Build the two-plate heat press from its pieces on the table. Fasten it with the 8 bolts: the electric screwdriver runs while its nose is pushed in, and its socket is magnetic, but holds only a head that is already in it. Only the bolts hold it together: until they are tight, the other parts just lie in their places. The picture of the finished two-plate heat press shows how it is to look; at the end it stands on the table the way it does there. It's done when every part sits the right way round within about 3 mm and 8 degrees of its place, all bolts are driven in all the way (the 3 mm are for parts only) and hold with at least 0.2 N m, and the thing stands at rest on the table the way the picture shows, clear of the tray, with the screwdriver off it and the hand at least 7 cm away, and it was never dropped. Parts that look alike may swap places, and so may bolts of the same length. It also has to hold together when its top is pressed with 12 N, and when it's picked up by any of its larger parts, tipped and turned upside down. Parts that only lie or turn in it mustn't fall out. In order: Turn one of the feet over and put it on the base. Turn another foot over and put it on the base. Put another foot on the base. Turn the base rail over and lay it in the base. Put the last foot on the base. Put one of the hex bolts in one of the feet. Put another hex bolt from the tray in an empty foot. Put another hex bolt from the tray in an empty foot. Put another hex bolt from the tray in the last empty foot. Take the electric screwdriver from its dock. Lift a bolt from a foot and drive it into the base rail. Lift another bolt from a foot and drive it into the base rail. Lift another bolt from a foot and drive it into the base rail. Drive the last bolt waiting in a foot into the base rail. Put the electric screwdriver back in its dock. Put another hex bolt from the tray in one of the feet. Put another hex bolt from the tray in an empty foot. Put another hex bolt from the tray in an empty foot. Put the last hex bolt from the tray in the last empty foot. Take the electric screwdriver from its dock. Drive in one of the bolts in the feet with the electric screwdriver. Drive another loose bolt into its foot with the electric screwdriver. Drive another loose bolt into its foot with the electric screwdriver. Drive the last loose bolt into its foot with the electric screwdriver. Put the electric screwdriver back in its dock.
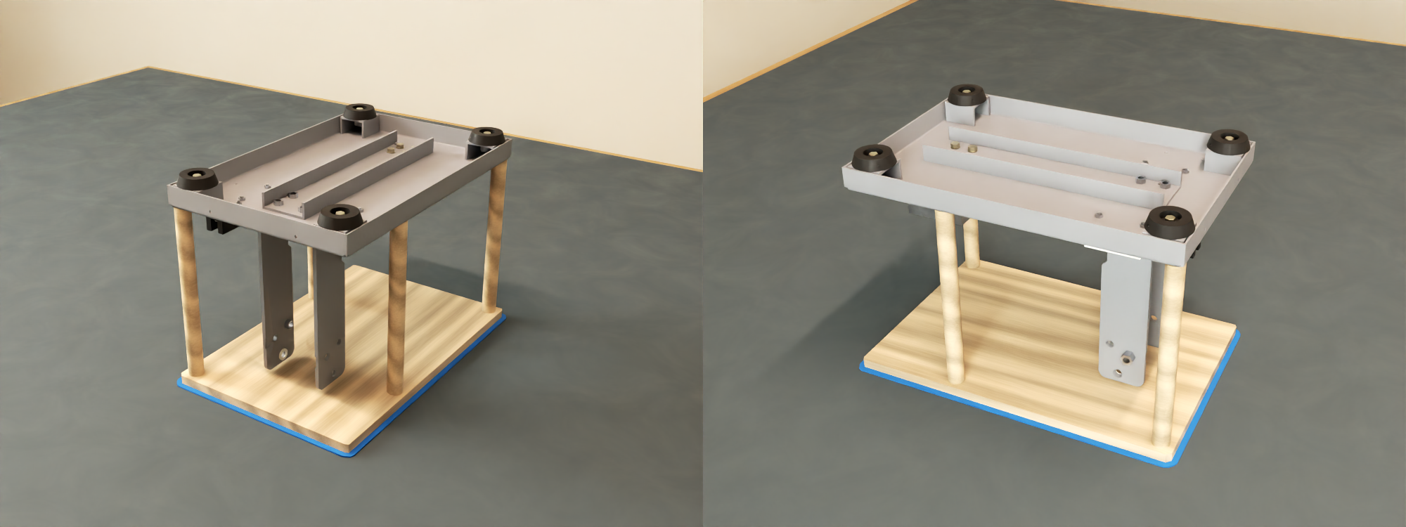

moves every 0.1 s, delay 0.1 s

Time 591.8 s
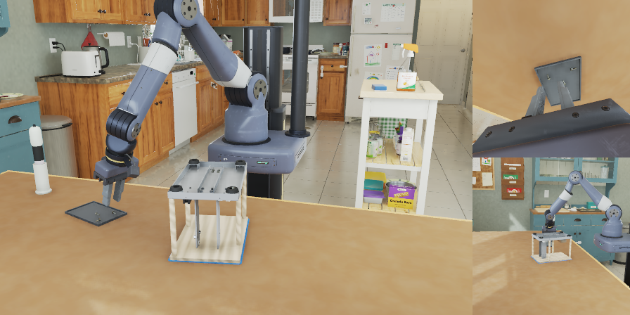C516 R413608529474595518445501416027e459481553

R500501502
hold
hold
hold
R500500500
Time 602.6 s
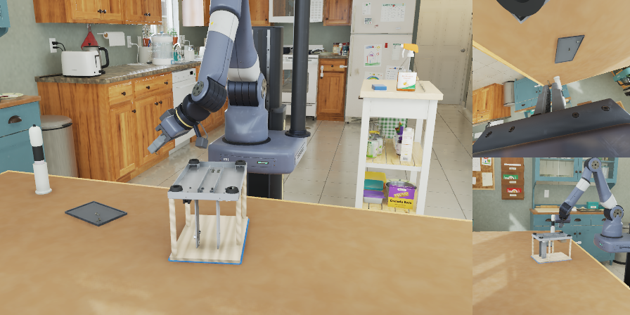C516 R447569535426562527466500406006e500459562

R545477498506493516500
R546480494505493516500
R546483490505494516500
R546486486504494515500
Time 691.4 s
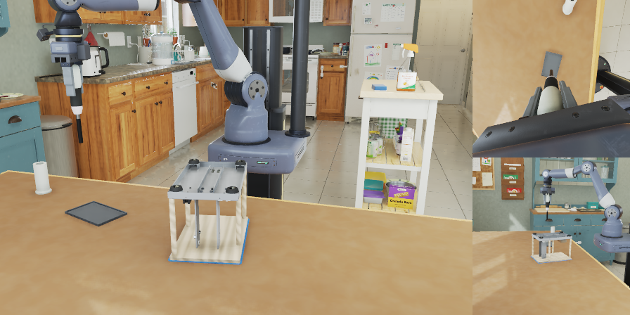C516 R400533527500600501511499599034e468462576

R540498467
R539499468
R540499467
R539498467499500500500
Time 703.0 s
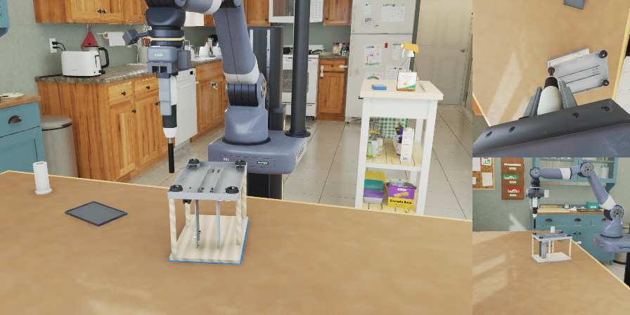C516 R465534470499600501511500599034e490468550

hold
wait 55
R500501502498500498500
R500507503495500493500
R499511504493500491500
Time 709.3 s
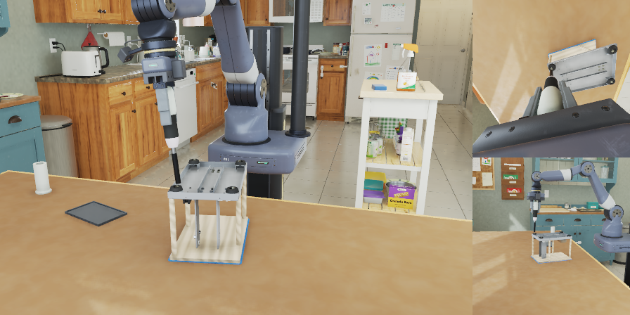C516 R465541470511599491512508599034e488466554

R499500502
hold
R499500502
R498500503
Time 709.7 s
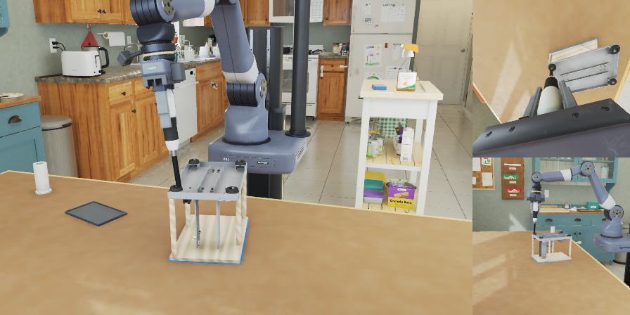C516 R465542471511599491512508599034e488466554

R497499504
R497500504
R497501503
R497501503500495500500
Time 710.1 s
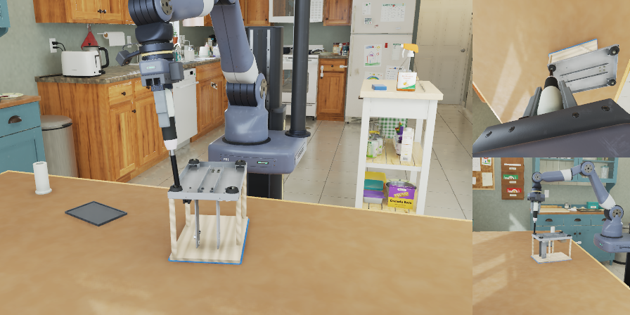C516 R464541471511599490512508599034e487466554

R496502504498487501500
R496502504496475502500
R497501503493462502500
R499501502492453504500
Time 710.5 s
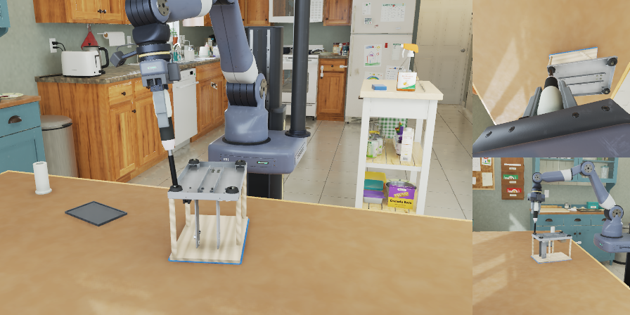C516 R462542473513599489475514596034e486465555

R501499501493450505500
R502498499495450507500
R504498498496450508500
R506498497497449509500
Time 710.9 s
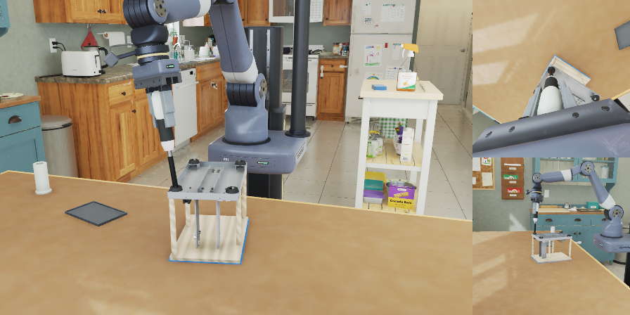C516 R463542472512599491415515551034e487466554

R508498496499449509500
R509498495501450509500
R509499495503450509500
R508499496503449507500
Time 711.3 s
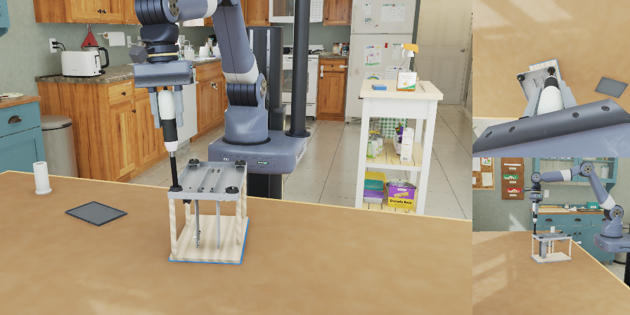C516 R466542470504600497401503487034e490468550

R503499499501453503500
R500499501500462500500
R500499502500480499500
hold
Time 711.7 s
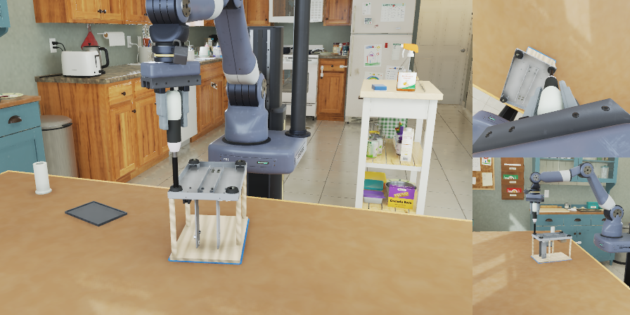C516 R467542469500600500427500431034e491469549

hold
R500499501
hold
hold
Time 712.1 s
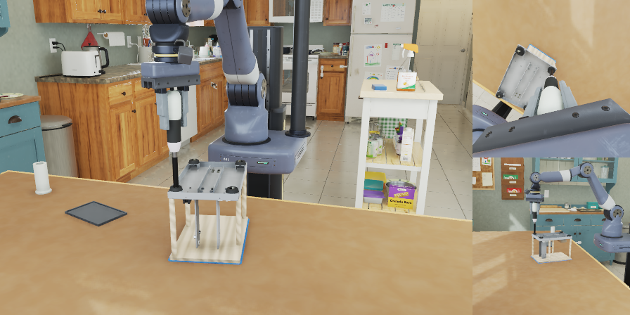C516 R467542469500600500428500431034e491469549

hold
hold
hold
hold
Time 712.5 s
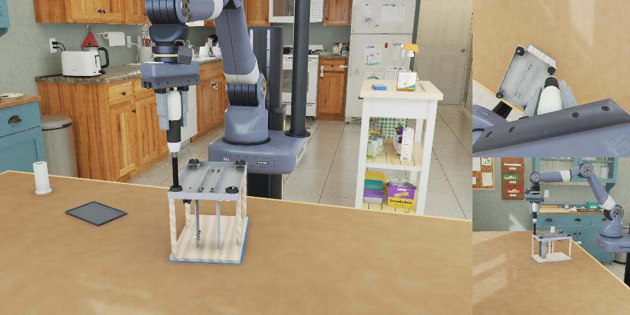C516 R467542469500600500428500431034e491469549

hold
hold
hold
hold
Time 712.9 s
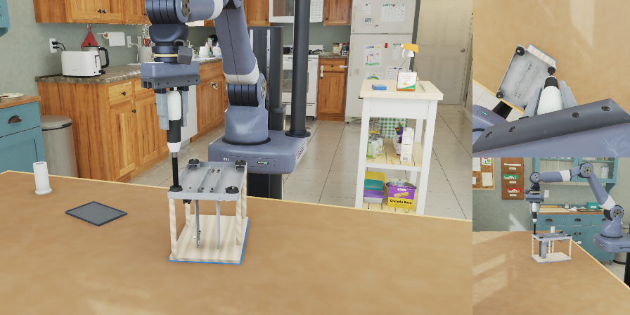C516 R467542469500600500428500431034e491469549

hold
hold
hold
hold
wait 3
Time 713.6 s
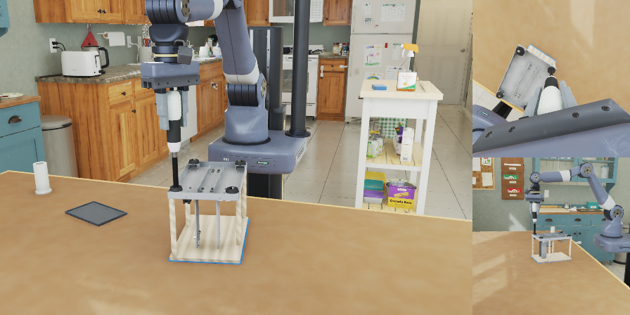C516 R467542469500600500428500431034e491469549

hold
hold
hold
hold
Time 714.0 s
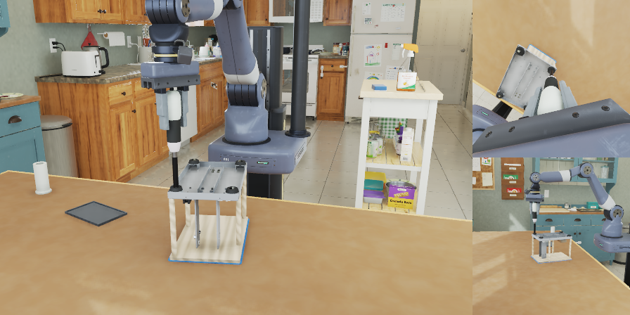C516 R467542469500600500428500431034e491469549

hold
hold
hold
hold
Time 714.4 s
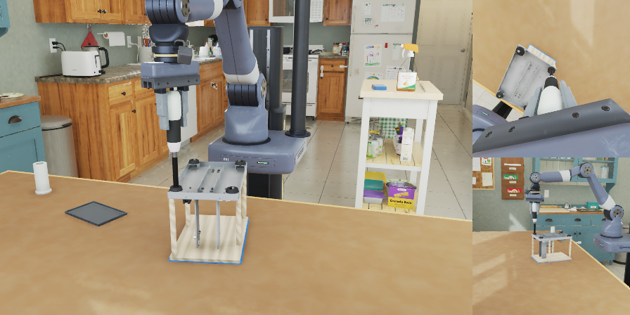C516 R467542469500600500428500431034e491469549

hold
hold
hold
hold
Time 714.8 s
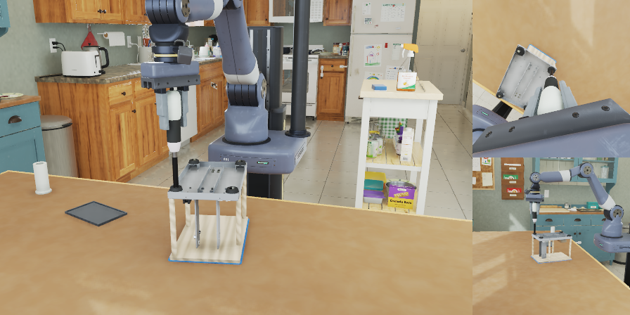C516 R467542469500600500428500431034e491469549

hold
hold
hold
hold
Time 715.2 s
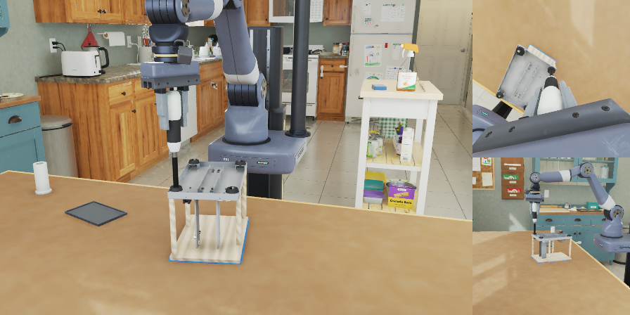C516 R467542469500600500428500431034e491469549

hold
hold
hold
hold
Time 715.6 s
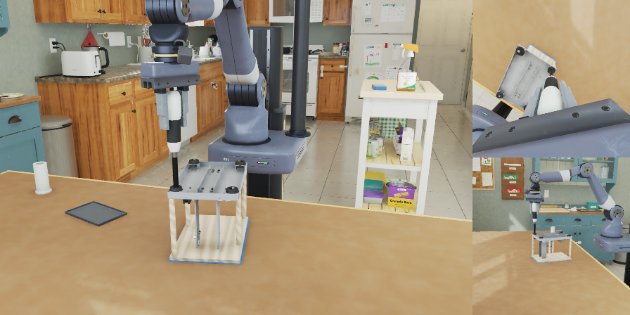C516 R467542469500600500428500431034e491469549

hold
hold
hold
hold
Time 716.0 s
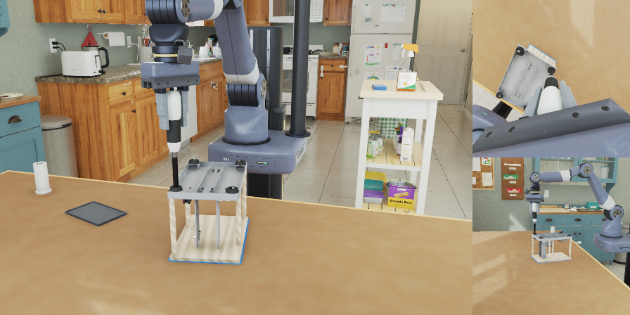C516 R467542469500600500428500431034e491469549

hold
hold
hold
R500500502
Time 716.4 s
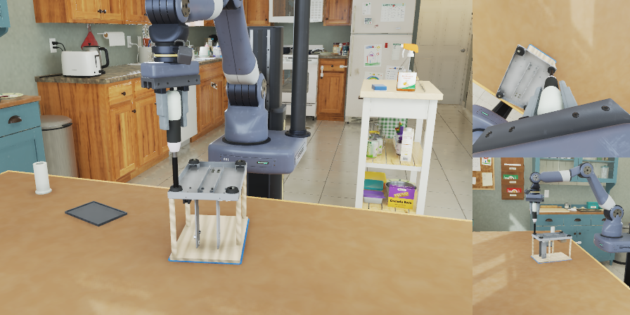C516 R467542469500600500428500431034e491469549

R500501501
R500503501
R500504501
R500504502
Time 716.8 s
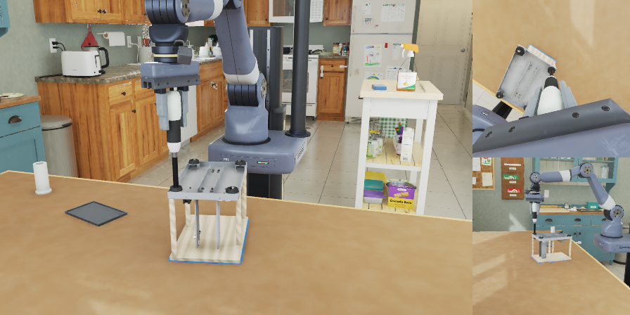C516 R467542469500600500428500431034e490469549

R500505502
R500505501
hold
hold
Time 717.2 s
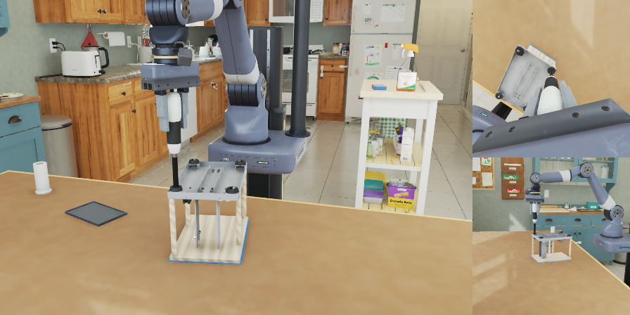C516 R467543469500600500428500431034e490469549

R500504502
hold
R500504501
hold
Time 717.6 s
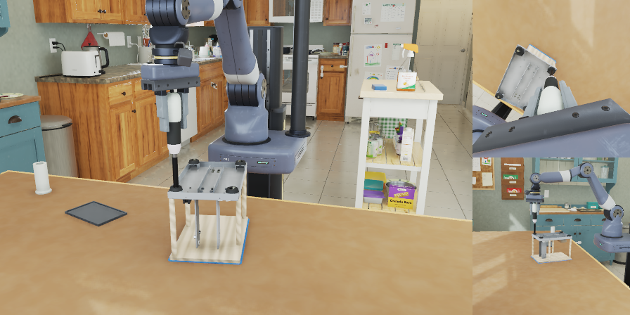C516 R467543469500600500428500431034e490469549

R500505501
hold
hold
hold
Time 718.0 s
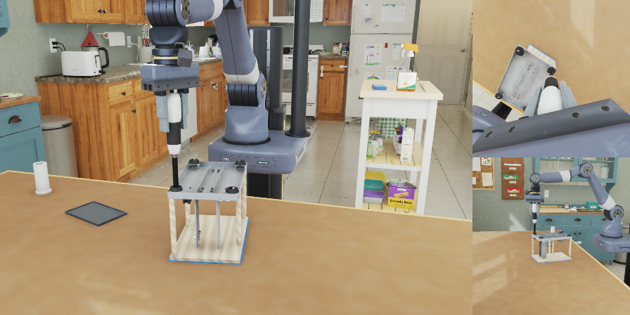C516 R467543469500600500428500431034e490469549

hold
hold
hold
hold
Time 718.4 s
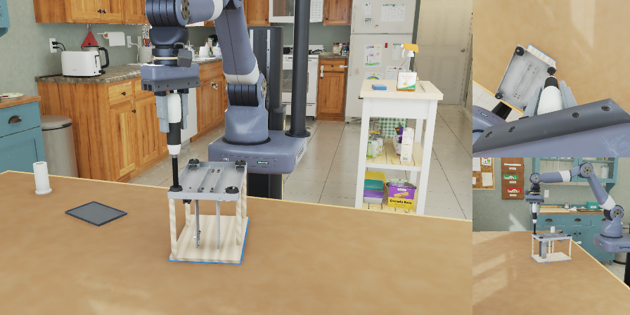C516 R467543469500600500428500431034e490469549

hold
hold
hold
R500504501
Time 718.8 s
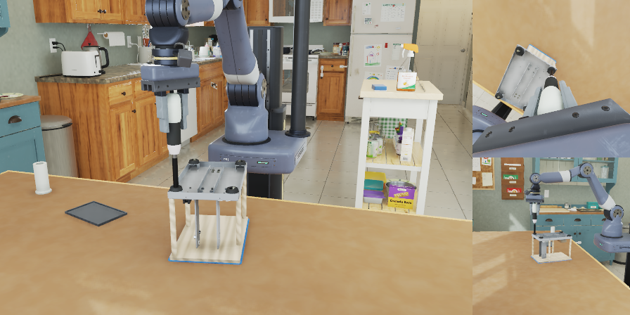C516 R467543469500600500428500431034e490469549

hold
hold
hold
R500505501
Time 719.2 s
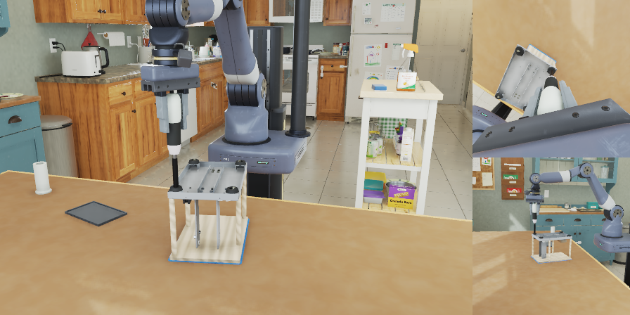C516 R467543469500600500428500431034e490469549

hold
hold
hold
hold
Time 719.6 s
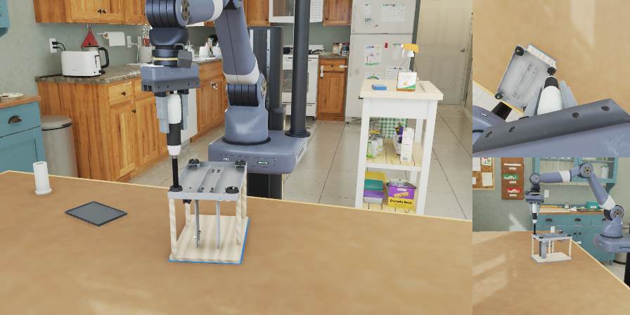C516 R467544469500600500428500431034e490469549

hold
R500505501
hold
hold
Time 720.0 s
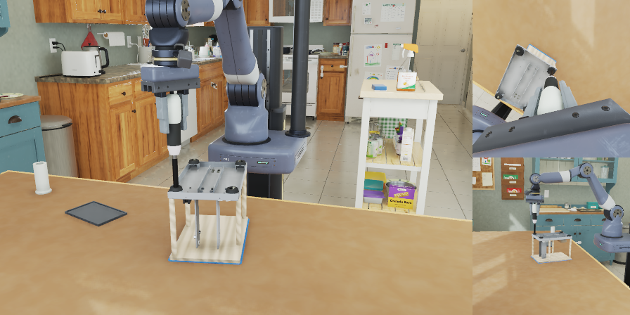C516 R467544469500600500428500431034e490469549

hold
hold
hold
hold
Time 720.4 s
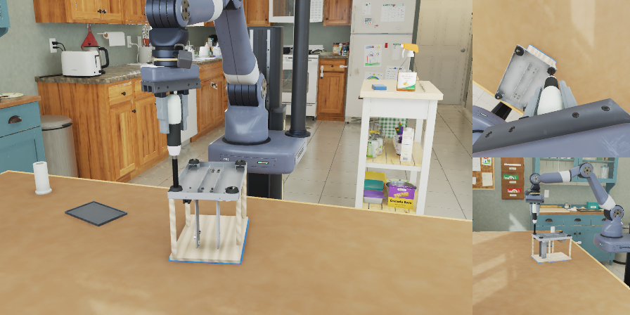C516 R467544469500600500428500431034e490469549

hold
hold
hold
hold
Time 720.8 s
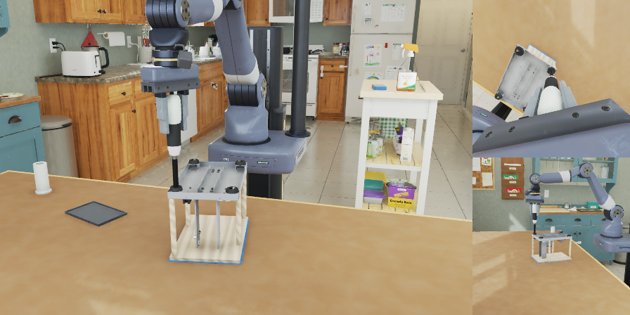C516 R467544469500600500428500431034e490469549

hold
hold
hold
hold
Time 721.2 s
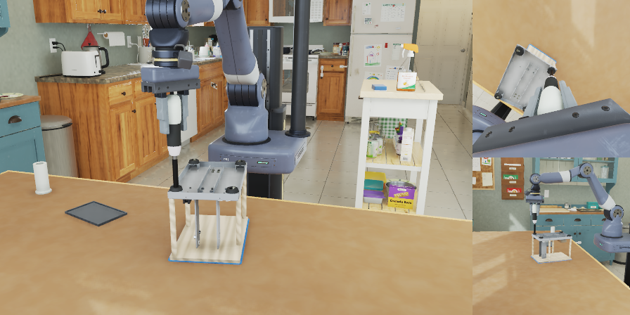C516 R467544469500600500428500431034e490469549

hold
hold
hold
hold
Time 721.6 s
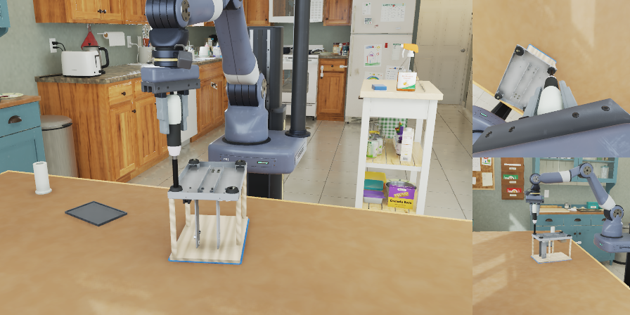C516 R467544469500600500428500431034e490469549

hold
hold
hold
hold
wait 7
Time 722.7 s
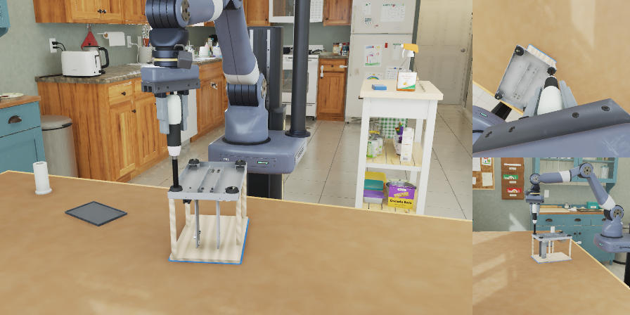C516 R467544469500600500428500431034e490469549

hold
hold
hold
hold
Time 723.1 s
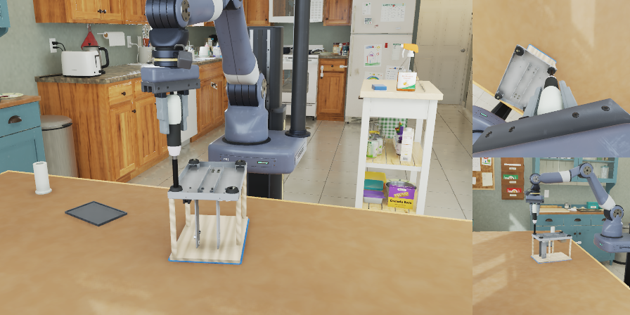C516 R467544469500600500428500431034e490469549

hold
hold
hold
hold
hold
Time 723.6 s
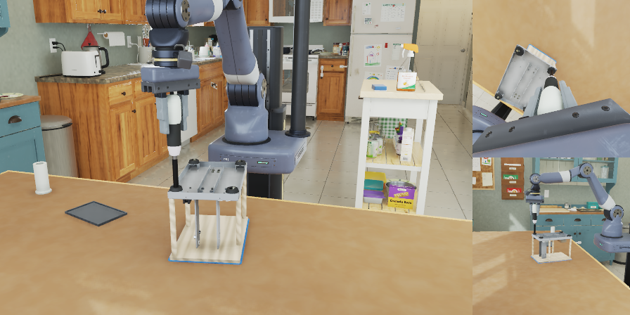C516 R467544469500600500428500431034e490469549

hold
hold
hold
hold
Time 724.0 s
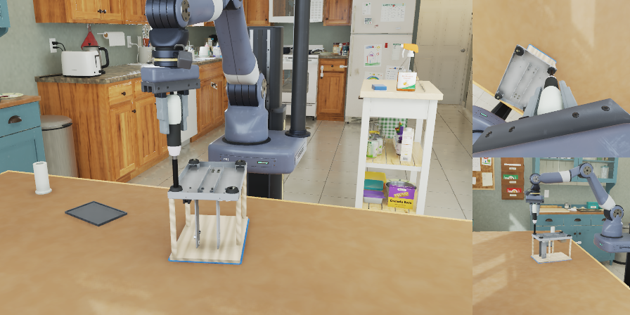C516 R467544469500600500428500431034e490469549

hold
hold
hold
hold
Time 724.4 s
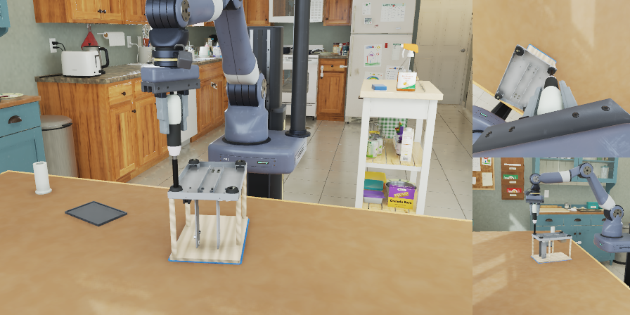C516 R467544469500600500428500431034e490469549

hold
hold
hold
hold
hold
